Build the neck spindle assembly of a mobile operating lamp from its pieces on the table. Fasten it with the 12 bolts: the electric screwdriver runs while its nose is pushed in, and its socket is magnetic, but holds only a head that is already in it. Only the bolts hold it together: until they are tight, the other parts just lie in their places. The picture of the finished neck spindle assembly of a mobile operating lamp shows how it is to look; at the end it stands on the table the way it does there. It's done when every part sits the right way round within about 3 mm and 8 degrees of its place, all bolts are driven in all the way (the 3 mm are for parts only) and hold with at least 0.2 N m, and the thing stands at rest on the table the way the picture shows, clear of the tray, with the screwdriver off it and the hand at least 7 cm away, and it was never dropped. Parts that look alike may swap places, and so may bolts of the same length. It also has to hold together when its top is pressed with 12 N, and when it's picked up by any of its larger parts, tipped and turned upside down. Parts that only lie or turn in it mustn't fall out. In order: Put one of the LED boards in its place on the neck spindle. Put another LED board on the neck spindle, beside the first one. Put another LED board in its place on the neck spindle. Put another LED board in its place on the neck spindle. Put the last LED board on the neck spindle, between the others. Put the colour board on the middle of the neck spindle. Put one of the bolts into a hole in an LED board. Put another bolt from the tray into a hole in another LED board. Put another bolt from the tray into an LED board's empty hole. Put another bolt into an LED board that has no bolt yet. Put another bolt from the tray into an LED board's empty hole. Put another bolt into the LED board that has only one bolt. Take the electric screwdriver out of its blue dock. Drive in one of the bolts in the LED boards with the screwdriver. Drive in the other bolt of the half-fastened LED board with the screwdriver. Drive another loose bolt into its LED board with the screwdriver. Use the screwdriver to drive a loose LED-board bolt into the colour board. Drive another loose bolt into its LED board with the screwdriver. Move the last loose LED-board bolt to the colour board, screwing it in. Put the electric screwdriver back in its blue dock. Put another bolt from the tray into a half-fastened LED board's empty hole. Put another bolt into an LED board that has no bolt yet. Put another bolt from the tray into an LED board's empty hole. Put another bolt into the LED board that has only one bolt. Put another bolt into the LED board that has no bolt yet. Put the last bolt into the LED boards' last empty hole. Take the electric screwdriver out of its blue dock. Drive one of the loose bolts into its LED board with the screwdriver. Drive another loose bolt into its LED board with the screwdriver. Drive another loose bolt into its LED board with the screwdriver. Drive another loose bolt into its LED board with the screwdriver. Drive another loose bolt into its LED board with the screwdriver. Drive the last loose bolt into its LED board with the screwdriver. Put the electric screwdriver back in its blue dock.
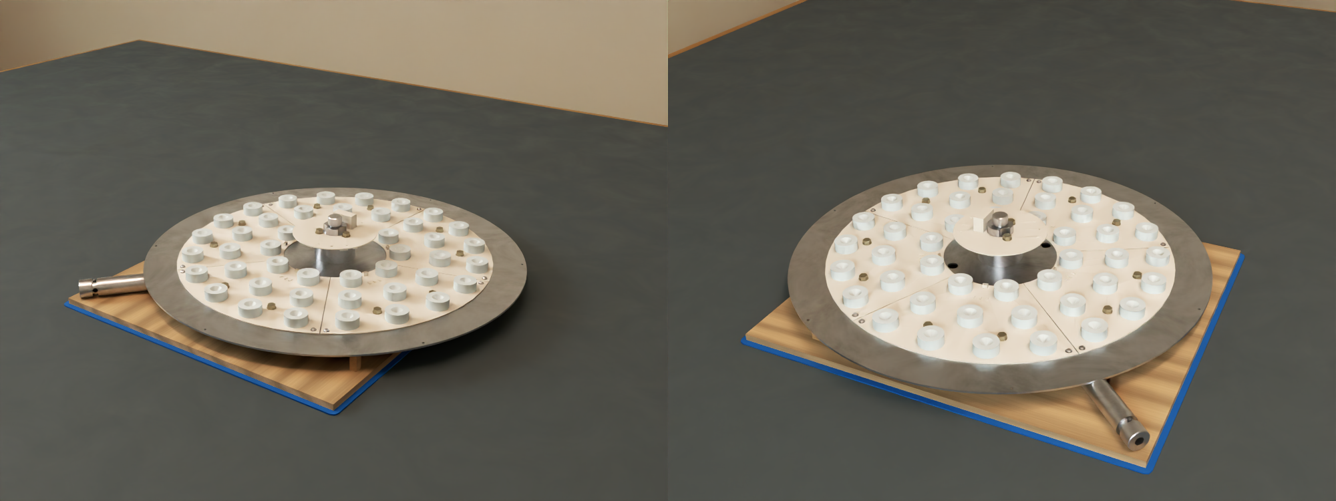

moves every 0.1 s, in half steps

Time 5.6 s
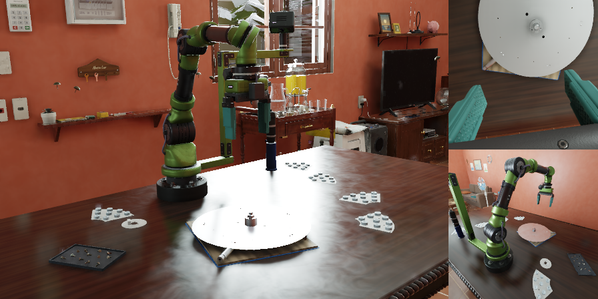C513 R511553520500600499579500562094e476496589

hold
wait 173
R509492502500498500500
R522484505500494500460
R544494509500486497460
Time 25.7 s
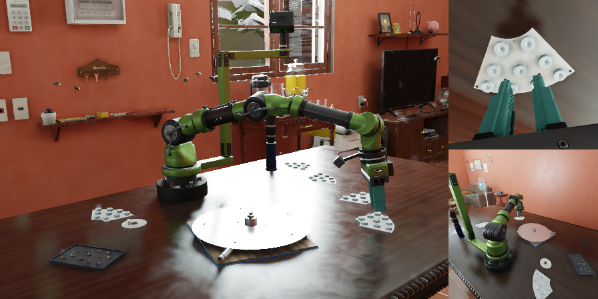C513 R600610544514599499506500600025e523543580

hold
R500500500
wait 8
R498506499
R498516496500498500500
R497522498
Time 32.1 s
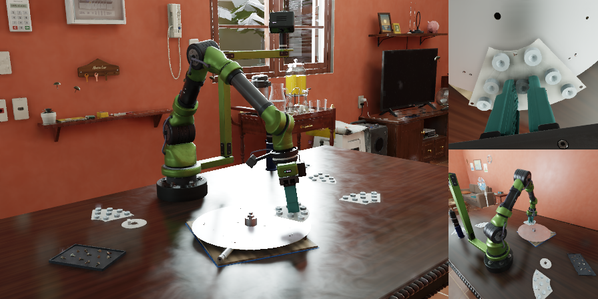C513 R539606532515599498507501600016e485505577

R457522497
R477522500
R490514500
hold
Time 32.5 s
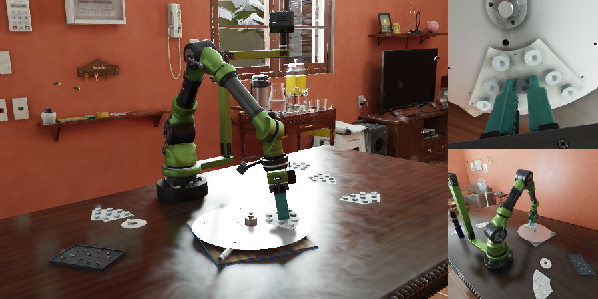C513 R534610532515599498507500600016e482505576

hold
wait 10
R502502501499502502500
R503506502
R503510502
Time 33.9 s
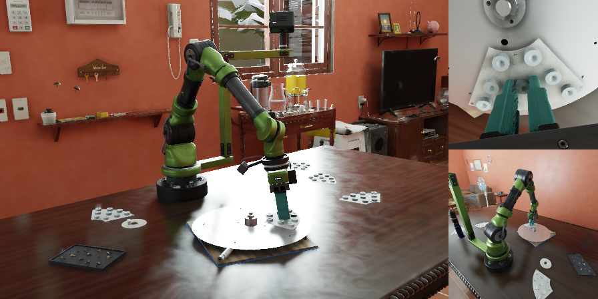C513 R535610532514599498508501600016e483505576

R502510501
R502508501
R502508501
R500506500
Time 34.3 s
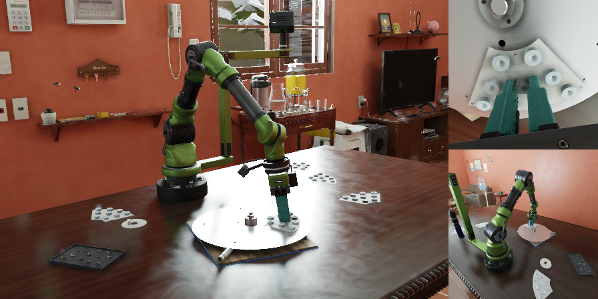C513 R535612533514599498508501600016e484506576

R500506500
R500506500
R500504500
R500504500
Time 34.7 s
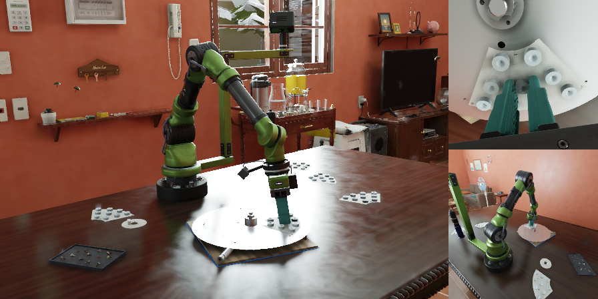C513 R535613533514599498508501600016e484507575

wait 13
R502502501500500500515
R502502501500500500509
hold
hold
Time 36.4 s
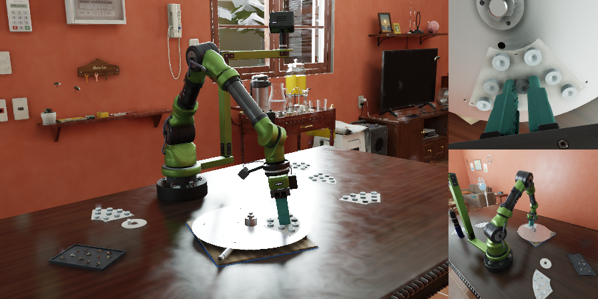C513 R535613533514599498508501600016e484507575

hold
hold
hold
R498496499
R500492500
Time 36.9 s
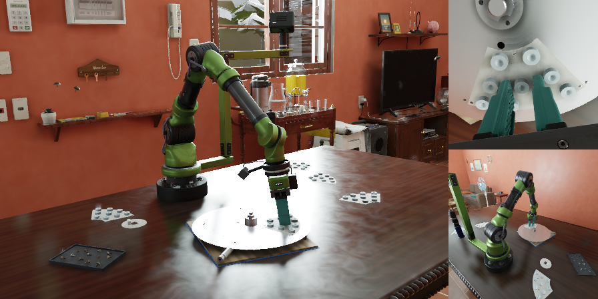C513 R535613533514599498508501600025e484507575

R500488500
R500484500
R500484500
R500488500
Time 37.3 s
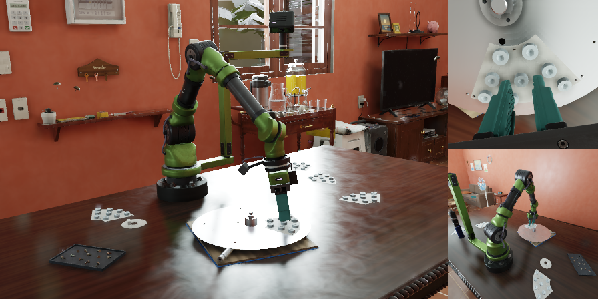C513 R535610533514599498508501600025e483505576

R500492497
hold
R500500500
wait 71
R505488504
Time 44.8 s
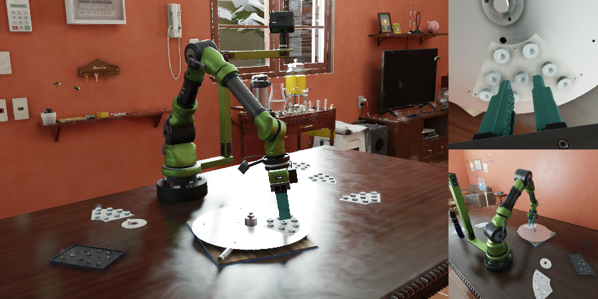C513 R535610533514599498508501600025e483505577

R514476508500502500500
R531468519500502503500
R548468530500502503500
R561470543500504503500
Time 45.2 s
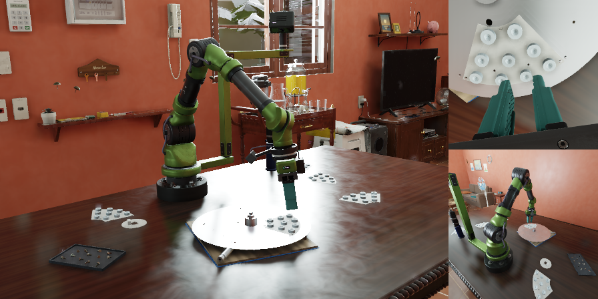C513 R540604536513599498509501600025e486503580

R569472552502506504500
R573480560502506504500
R573488565502504504500
R576494568502504504500
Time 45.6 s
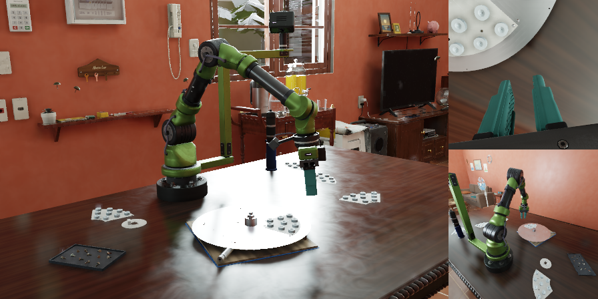C513 R557599549509600499514500599025e494504585

R577498563500504503500
R577502563500506503500
R578502566500506503500
R576504568500504503500
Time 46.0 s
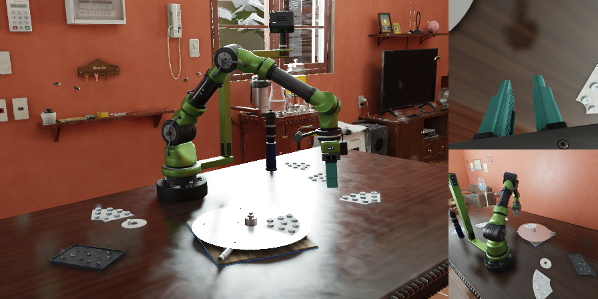C513 R574599564506600499518500598025e505509590

R575506569502504504500
R571510571502504504500
R568516572500504503500
R565520569500504503500
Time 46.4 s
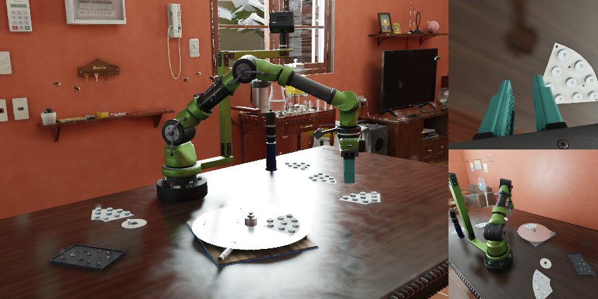C513 R590601579503600499521500598025e517518596

R562524569500504503500
R554530560500504503500
R546534549502504501500
R532532530500502500500
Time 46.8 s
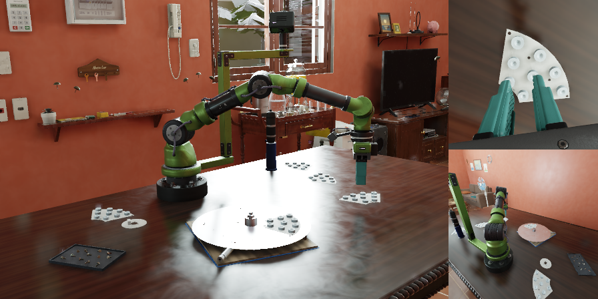C513 R602607593500600500524500597025e527530602

R518528516
R507518508
hold
hold
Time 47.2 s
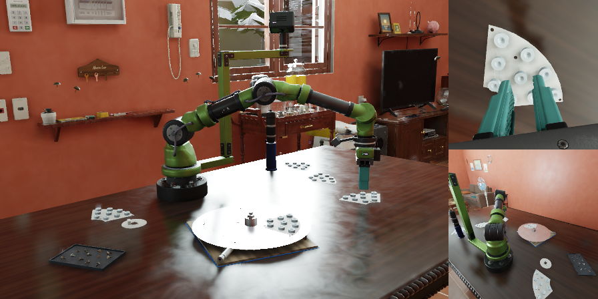C513 R605611595500600500524500597025e530534604

hold
hold
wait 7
R500502500
R500510497
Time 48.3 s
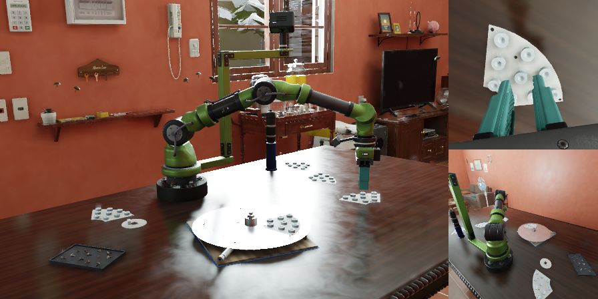C513 R605611595501600500524500597025e530534604

R500518497500502503500
R500522497
R500524497500500500500
R501520496
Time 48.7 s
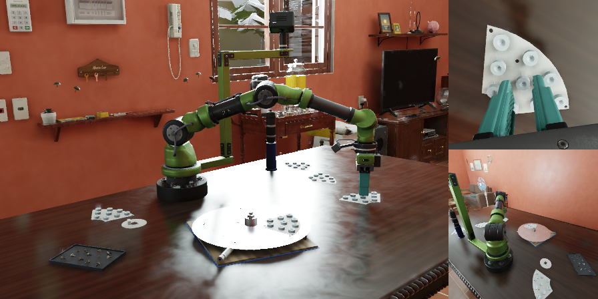C513 R604616594500600500525500597025e531537603

R501516498
R500512500
R500510500
R500508500
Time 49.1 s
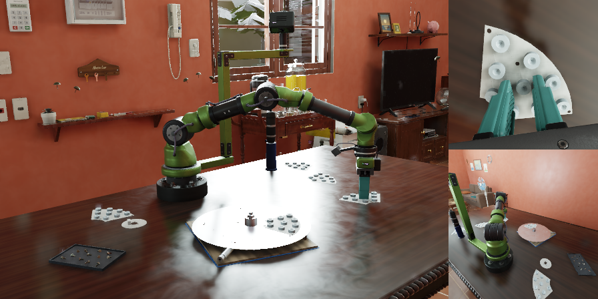C513 R605619594500600500525500597025e531538603

R500506500
hold
hold
R500500500500500500475
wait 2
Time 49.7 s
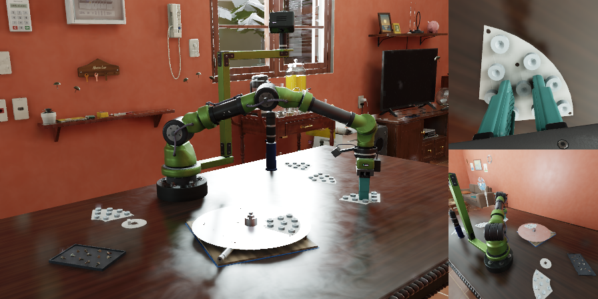C513 R605619594500600500525500597024e531538603

hold
hold
R498500499
hold
R500500500
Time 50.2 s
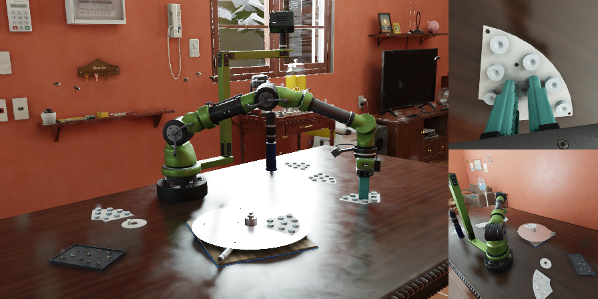C513 R604619594500600500525500597016e531538603

hold
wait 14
R500488500
R500470500
R485458490500504500500
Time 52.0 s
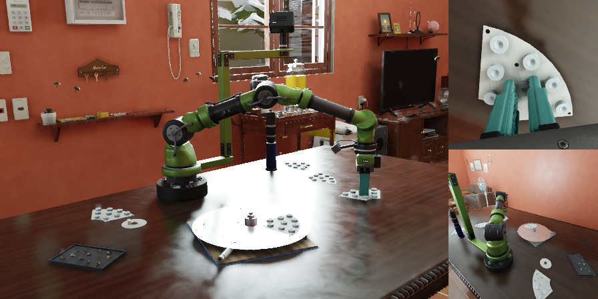C513 R604615594500600500525500597016e531537603

R465454477500510500500
R444456464500516500500
R431460458500518500500
R422468454502520501500e441430474
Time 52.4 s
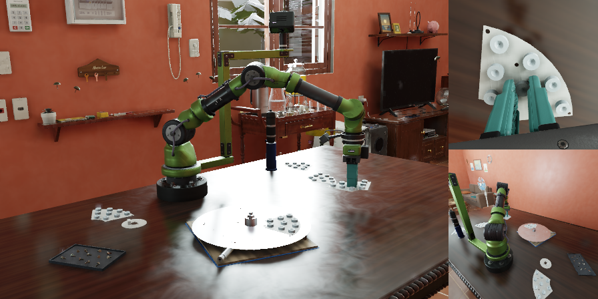C513 R591606586501600500536500593016e521522600

R414476450500522503500
R410482450499522502500
R410486450500522500500
R408488448502522501500
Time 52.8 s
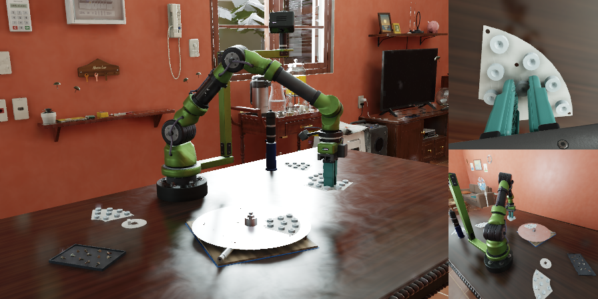C513 R574603576501600500550500587016e508509596

R404488450500522503500
R403492455499522502500
R405496459500524500500
R405502459502524501500
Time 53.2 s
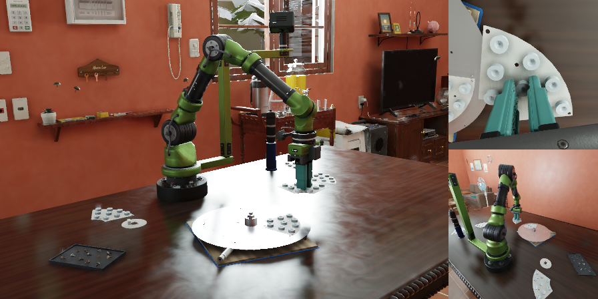C513 R550601565501600500566500575016e495500595

R405506459502522501500
R404510463500522500500
R406510467499522502500
R417518470499520502500
